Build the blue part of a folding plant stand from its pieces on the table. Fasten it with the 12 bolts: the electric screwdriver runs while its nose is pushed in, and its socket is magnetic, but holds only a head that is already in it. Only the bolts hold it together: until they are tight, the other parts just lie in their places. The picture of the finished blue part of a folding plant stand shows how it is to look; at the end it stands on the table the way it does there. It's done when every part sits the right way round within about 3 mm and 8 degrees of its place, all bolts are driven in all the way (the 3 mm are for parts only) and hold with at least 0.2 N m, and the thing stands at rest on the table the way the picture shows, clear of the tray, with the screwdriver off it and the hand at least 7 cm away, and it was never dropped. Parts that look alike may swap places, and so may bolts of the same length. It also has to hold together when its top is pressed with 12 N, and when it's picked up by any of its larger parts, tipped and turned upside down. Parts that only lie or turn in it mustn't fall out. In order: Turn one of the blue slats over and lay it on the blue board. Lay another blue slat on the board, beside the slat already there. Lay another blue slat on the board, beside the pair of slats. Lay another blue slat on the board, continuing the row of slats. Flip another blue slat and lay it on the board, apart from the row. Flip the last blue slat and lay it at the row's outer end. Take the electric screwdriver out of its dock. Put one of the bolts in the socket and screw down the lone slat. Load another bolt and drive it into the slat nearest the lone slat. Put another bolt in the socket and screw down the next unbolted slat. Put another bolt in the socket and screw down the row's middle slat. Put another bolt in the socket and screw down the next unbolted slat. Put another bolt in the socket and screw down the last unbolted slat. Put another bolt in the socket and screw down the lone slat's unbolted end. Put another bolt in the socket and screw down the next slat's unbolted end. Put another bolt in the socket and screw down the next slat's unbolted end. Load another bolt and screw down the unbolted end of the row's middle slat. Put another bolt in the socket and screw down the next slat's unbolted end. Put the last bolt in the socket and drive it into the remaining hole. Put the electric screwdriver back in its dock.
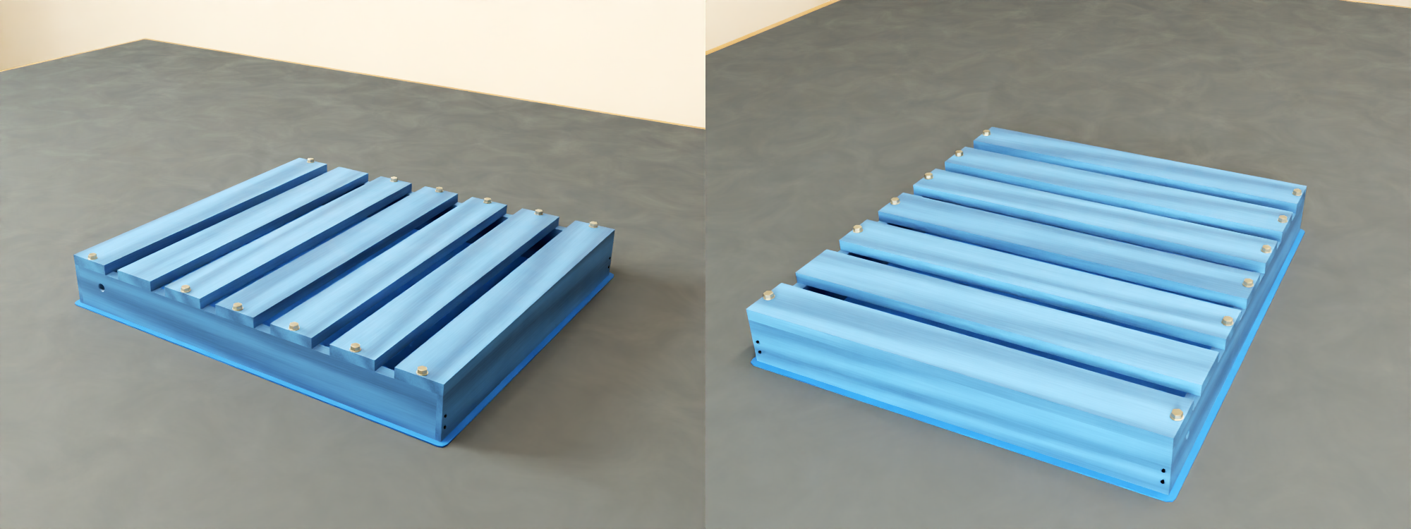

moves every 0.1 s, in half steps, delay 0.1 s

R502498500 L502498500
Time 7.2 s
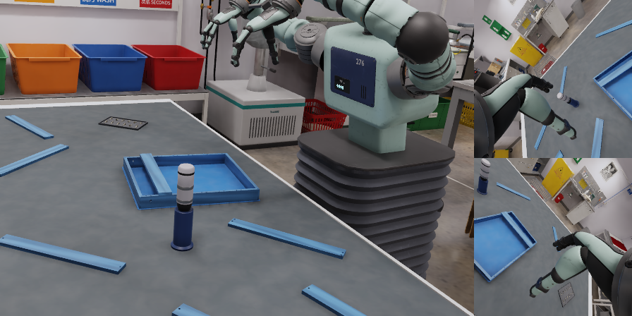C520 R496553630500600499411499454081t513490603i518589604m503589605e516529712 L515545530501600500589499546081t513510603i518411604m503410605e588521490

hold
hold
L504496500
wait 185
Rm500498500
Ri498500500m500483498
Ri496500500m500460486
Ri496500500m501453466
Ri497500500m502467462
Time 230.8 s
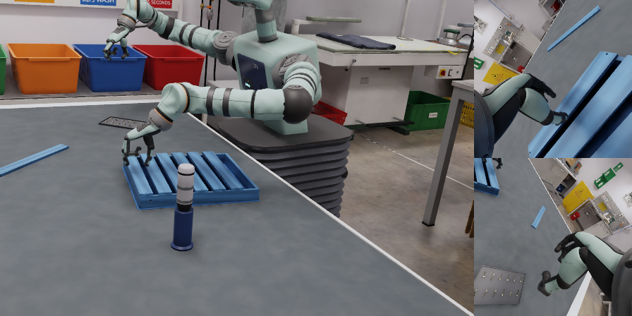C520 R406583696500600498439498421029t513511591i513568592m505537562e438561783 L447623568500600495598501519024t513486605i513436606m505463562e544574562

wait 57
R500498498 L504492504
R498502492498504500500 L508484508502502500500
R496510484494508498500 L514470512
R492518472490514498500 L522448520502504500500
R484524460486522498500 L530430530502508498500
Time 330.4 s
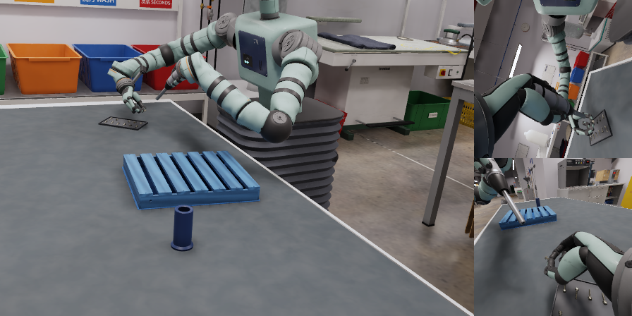C520 R432624687574562475467501406000t515534590i516544591m505537557e438589786 L460589666447570548490551415026t512483604i519444605m504444605e537599596

R514492494504516488500i500498499 L512508512478518522500t502475492
R510494494502512492500 L514506510478516522500m501511496
L514506510478516522500
L514506512478516522500
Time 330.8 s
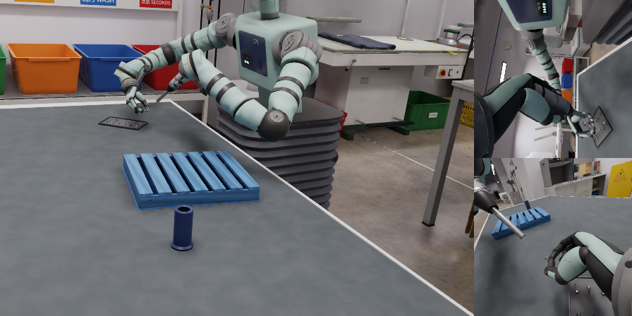C520 R435623686576556467457506410000t515534590i516544591m505537557e439589787 L462592668441568543471532410026t512482604i519444605m505444605e535599596

L512506512480516520500
L510508512480516520500
L504512514484514518500
L496514514488510512500
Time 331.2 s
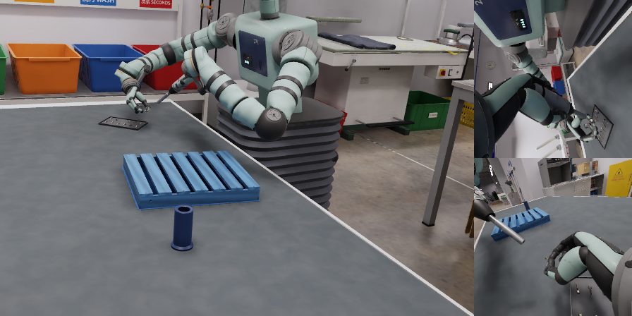C520 R435623686576556467457506410000t515534590i516544591m505537557e439589787 L464594670435565540457512411026t512482604i519444605m506444605e533599597

L490514514492506506500
L488514512496502504500
L490512508
L494506506
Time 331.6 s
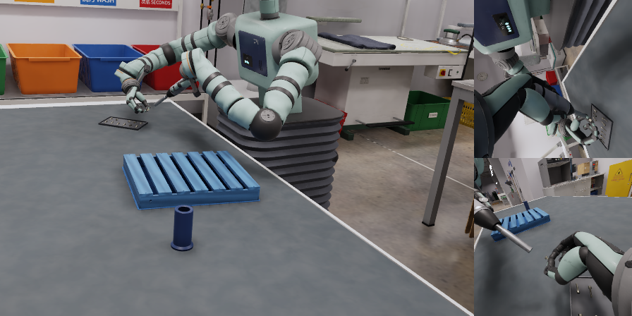C520 R435623686576556467457506410000t515534590i516544591m505537557e439589787 L461598673434564540453506412026t512482604i519444605m506444605e530600600

Rt500501500 L498500504
hold
Li499513496
Ri500497498
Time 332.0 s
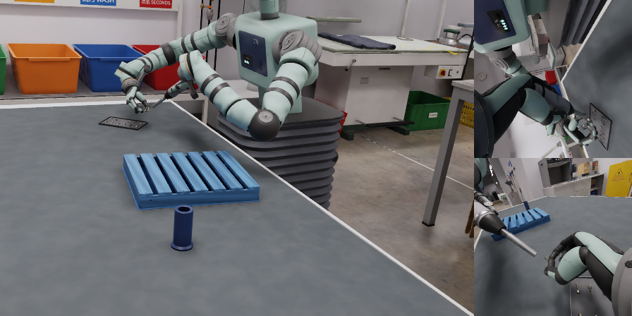C520 R435623686576556467457506410000t515534590i516544591m505537557e439589787 L460599674434564540453506412026t512482604i519444605m506444605e530601600

hold
Rt500502499
hold
hold
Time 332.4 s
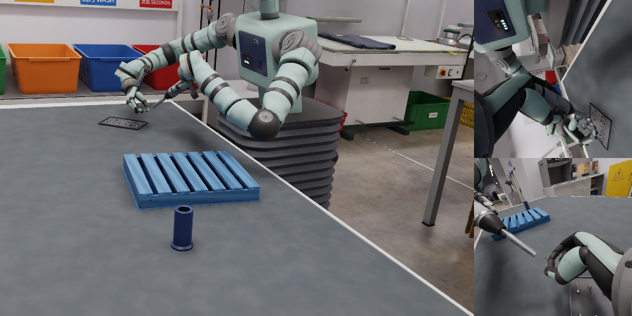C520 R435623686576556467457506410000t515534591i516544591m505537557e439589787 L460599674434564540453506412026t512482604i520444605m506444605e530601600

Lm499512495
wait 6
R504496500 L502496500
L500494500502498500500
R504494500 L498492500502496498500
R506494500 L498492498502498498500t503475493
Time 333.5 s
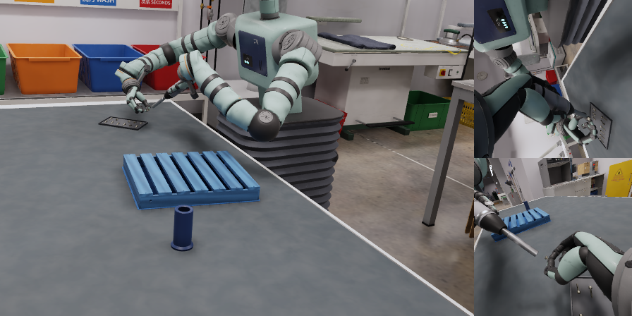C520 R435623686576556467457506410000t515534591i516544591m505537557e439589788 L459599673434564539455507411026t512482604i520444605m506444605e530600600

L500492498502498500500
hold
Lt502475492
hold
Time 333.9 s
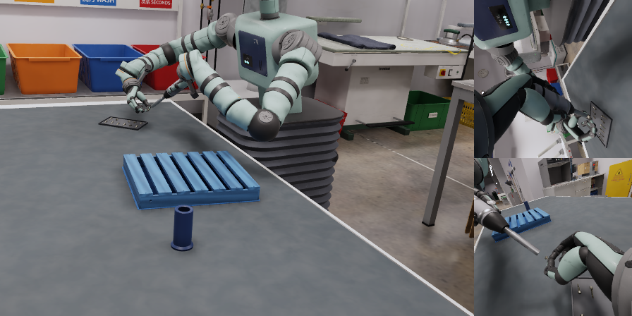C520 R435623686576556467457506410000t515534591i516544591m505537557e439589788 L459598673433563539455508411026t513482604i520444605m506444605e530600600

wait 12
R502496500
R506492500
R510488500
R512486500
R510486500498500502500
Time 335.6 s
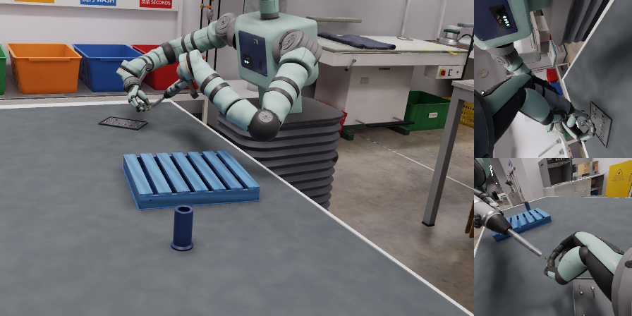C520 R437621686576557467457506410000t515534591i516544591m505537557e439588788 L459598673433563539455508411026t513482604i520444605m506444605e530600600

R508490498
hold
hold
R502496500
hold
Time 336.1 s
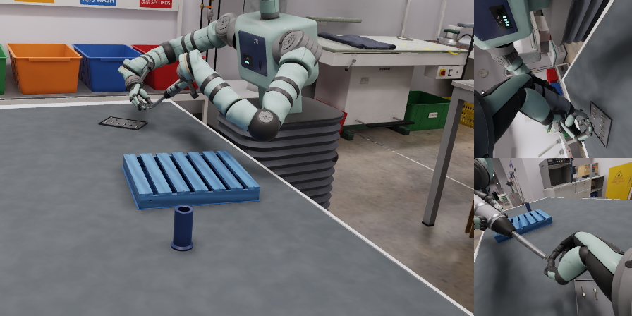C520 R437620685575557467457505410000t515534591i516544591m505537557e439588789 L459598673433563539455508411026t513482604i520444605m506444605e530600600

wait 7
R506496496
R510494494 Lt501475492
hold
hold
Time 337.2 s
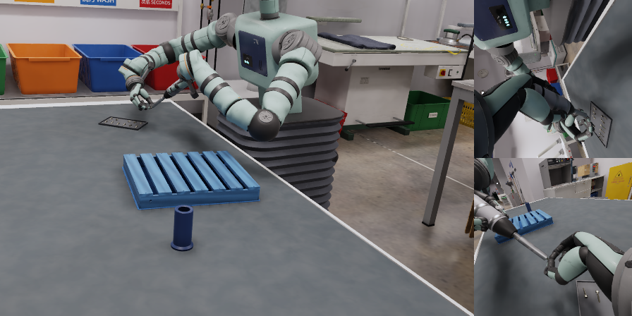C520 R438620684575557467457505410000t515533590i516544591m505537557e438587788 L459598673433564539455508411026t513482604i520444605m506444605e530600600

R500498502
R496500504
R494504506
R494506508
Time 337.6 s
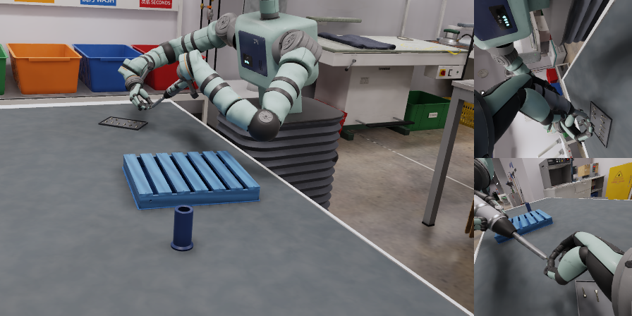C520 R437620685575557467457505410000t515533591i516544591m505537557e439588788 L459599673433564539455508411026t513482604i520444605m506444605e530600600

R494506506
R494504504
R496504500i500499500
R498504496
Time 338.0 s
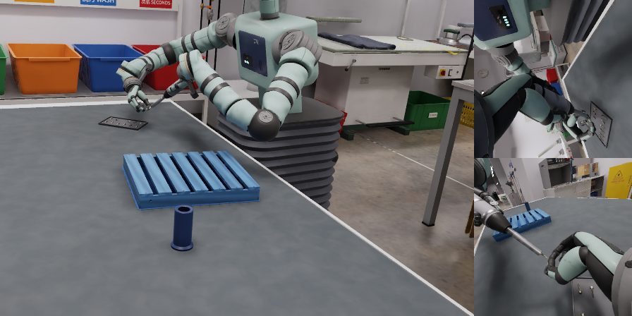C520 R436622686575557467457505410000t515534590i516543591m505537557e439589788 L459598673433563539455508411026t513482604i520444605m506444605e530600600

R500502496
Rt500502499
hold
hold
Lt502475492
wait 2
Lm499512494
hold
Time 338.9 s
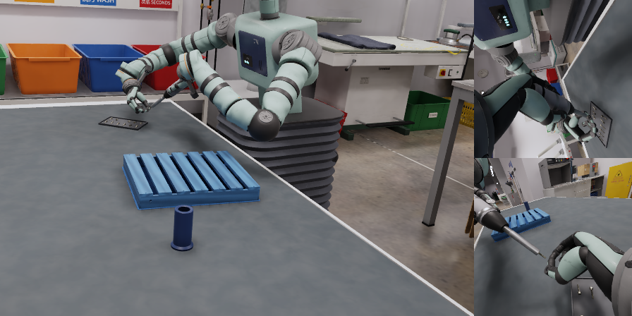C520 R435623685575557467457505410000t515535590i516543591m505537557e439589788 L459598673433563539455508411026t513482604i520444605m506444605e530600600

hold
hold
Lm499512495
hold
hold
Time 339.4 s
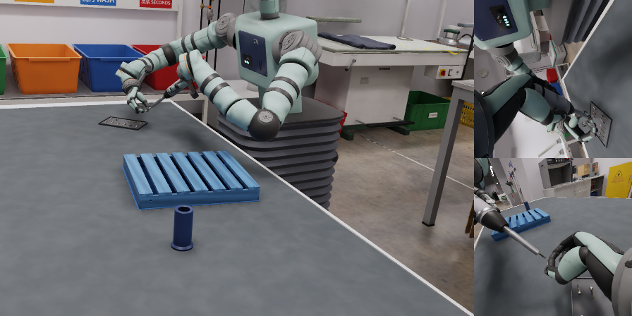C520 R435623685575557467457505410000t515535590i516543591m505537557e439589788 L459598673433563539455508411026t513482604i520444605m506444605e530600600

hold
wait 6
L504494500
L506492496
L506490488502496496500
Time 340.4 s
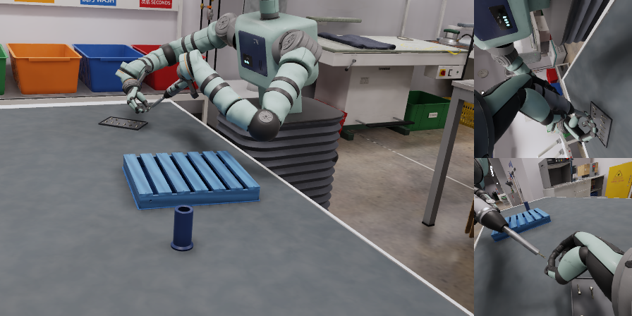C520 R435623685575557467457505410000t515535590i516543591m505537557e439589788 L459598673433563539455508411026t513482604i520444605m506444605e530600600

L504488480502490494500
L498488470502482490500
L492488462504478486500
L488490456506474484500
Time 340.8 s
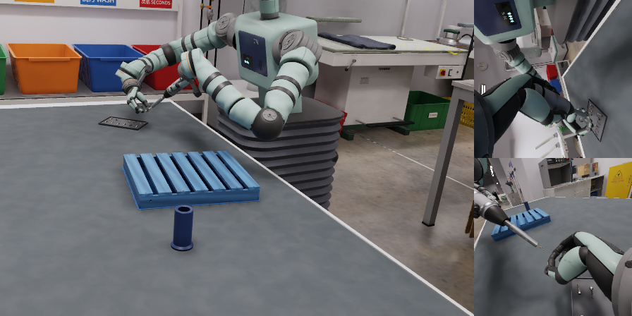C520 R435623685575557467457505410000t515535590i516543591m505537557e439589788 L459597667434567534465512407026t513482604i520444605m506444605e533597596

L486492452506472484500
R502498500 L484490452506470482500
R500500500 L484490452504470482500
R496500490500504500500t500497501i500504501m500500501 L484490452504470482500
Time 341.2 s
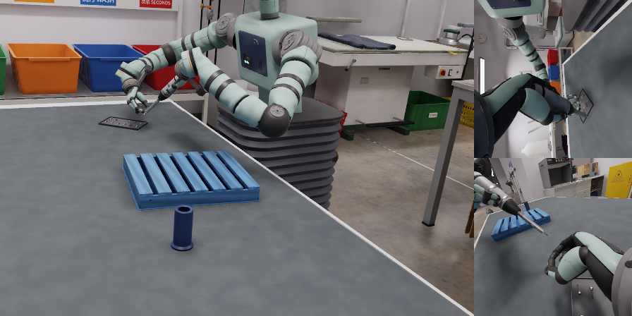C520 R435623685575557467457505410000t515535590i516543591m505537557e439590787 L455595656438575523488520403026t513482604i520444605m506444605e536593592

R492496476498508498500t498487502i498515502m500500502 L484490450504470482500
R494490454496514498500t497479501i497520501 L484490450504470484500
R498484432494520498500t498481500i497520499m500500504 L486490452506470484500e504484490
R501476418494524498500t499487500 L486490452506472482500
